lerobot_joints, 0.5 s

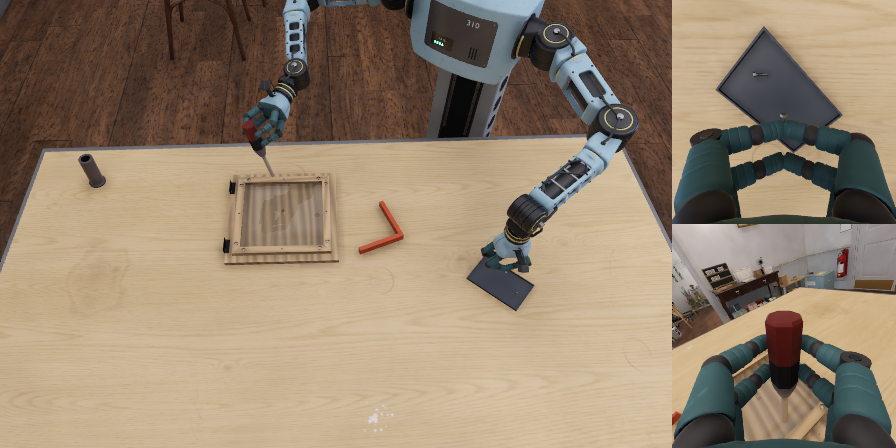R joints 58 72 -75 110 -7 -32 -166, 633 -310 967, 97 9 -24, 3 -97 -24, 25, tips 19 -20 131, 19 21 130, -19 21 130, -19 -20 131. L joints 74 60 -87 79 84 -77 148, 518 391 812, 1 0 -100, 63 -78 0, 0, tips 19 4 108, 19 -5 108, -19 -5 109, -19 5 109. Torso joints 655. Base. Camera 1363 443 1995, -49 -33 -81, -57 82 1
{"right_j1.pos": 57.7, "right_j2.pos": 72.2, "right_j3.pos": -75.2, "right_j4.pos": 109.9, "right_j5.pos": -7.3, "right_j6.pos": -31.7, "right_j7.pos": -165.8, "right_grip.pos": 23, "right_thumb_x.pos": 19.0, "right_thumb_y.pos": -20.3, "right_thumb_z.pos": 130.9, "right_index_x.pos": 18.6, "right_index_y.pos": 21.2, "right_index_z.pos": 130.2, "right_middle_x.pos": -18.6, "right_middle_y.pos": 21.2, "right_middle_z.pos": 130.2, "right_ring_x.pos": -18.6, "right_ring_y.pos": -20.4, "right_ring_z.pos": 130.6, "left_j1.pos": 73.9, "left_j2.pos": 60.5, "left_j3.pos": -86.9, "left_j4.pos": 79.0, "left_j5.pos": 84.0, "left_j6.pos": -77.4, "left_j7.pos": 147.9, "left_grip.pos": 0, "left_thumb_x.pos": 18.6, "left_thumb_y.pos": 4.4, "left_thumb_z.pos": 108.3, "left_index_x.pos": 18.6, "left_index_y.pos": -4.9, "left_index_z.pos": 108.2, "left_middle_x.pos": -18.6, "left_middle_y.pos": -5.4, "left_middle_z.pos": 108.6, "left_ring_x.pos": -18.6, "left_ring_y.pos": 5.5, "left_ring_z.pos": 108.7, "t1.pos": 654.7, "forward.pos": 0.0, "left.pos": 0.0, "turn_left.pos": 0.0}

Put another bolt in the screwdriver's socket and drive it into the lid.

{"right_j1.pos": 58.3, "right_j2.pos": 70.3, "right_j3.pos": -74.0, "right_j4.pos": 115.7, "right_j5.pos": 5.0, "right_j6.pos": -38.4, "right_j7.pos": -159.8, "right_grip.pos": 9, "right_thumb_x.pos": 19.0, "right_thumb_y.pos": 5.2, "right_thumb_z.pos": 119.4, "right_index_x.pos": 17.6, "right_index_y.pos": -16.8, "right_index_z.pos": 109.2, "right_middle_x.pos": -19.6, "right_middle_y.pos": -16.8, "right_middle_z.pos": 109.2, "right_ring_x.pos": -19.6, "right_ring_y.pos": 17.6, "right_ring_z.pos": 107.6, "left_j1.pos": 75.4, "left_j2.pos": 57.4, "left_j3.pos": -87.9, "left_j4.pos": 84.5, "left_j5.pos": 83.1, "left_j6.pos": -79.0, "left_j7.pos": 133.3, "left_grip.pos": 0, "left_thumb_x.pos": 18.5, "left_thumb_y.pos": -0.6, "left_thumb_z.pos": 105.3, "left_index_x.pos": 18.6, "left_index_y.pos": 1.5, "left_index_z.pos": 103.2, "left_middle_x.pos": -18.6, "left_middle_y.pos": 1.8, "left_middle_z.pos": 103.3, "left_ring_x.pos": -18.6, "left_ring_y.pos": -1.8, "left_ring_z.pos": 103.2, "t1.pos": 656.5, "forward.pos": -0.1, "left.pos": 0.0, "turn_left.pos": 0.0}
